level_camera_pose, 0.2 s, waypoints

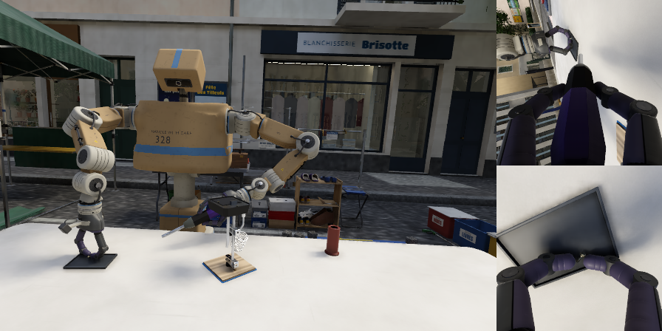R -464 407 716, -4 100 2, -93 -5 36, 9, tips 0 -13 130, 0 12 131. L -145 308 843, -83 35 -44, 32 94 14, 27, tips 0 23 145, 0 -20 146. Base. Camera 409, 1 14 99, 100 -4 0
R384602429496600502407495536009t500500500i500500500 L464577461417535456532594514027t500500500i500500500 B500500500

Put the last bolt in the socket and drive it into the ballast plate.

R384602429496600502407495537009t500499500i500501500 L464577461417535456532594514012t500474489i500536482
